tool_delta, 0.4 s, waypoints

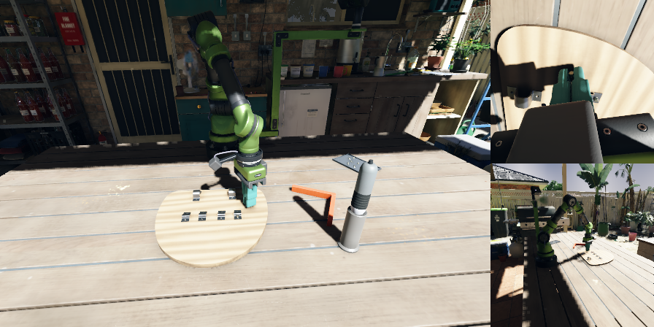R 5 387 511, 0 100 0, 43 0 -90, 6. Camera 422, -1 47 88, 100 2 0

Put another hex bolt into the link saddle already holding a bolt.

R500500506500500501499
